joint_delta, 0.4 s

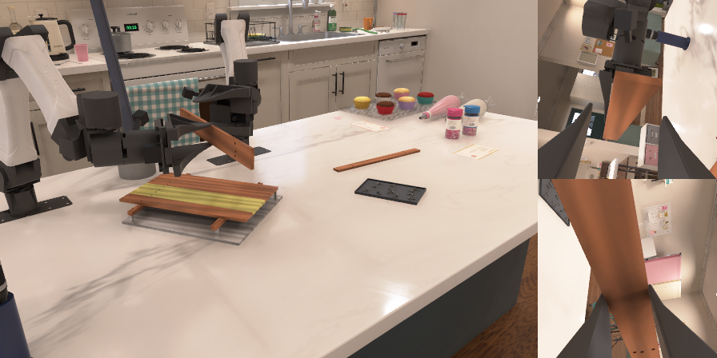R joints 16 16 120 -44 38 89, 450 -24 974, 38 93 -3, 3 2 100, 34. L joints 26 -17 154 -47 60 92, 320 33 979, 55 -83 0, -3 -2 -100, 57. Camera 1176 -420 1209, -75 55 -37, 60 80 -3

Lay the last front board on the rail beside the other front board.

R501499502499500500497 L503510497491503500500
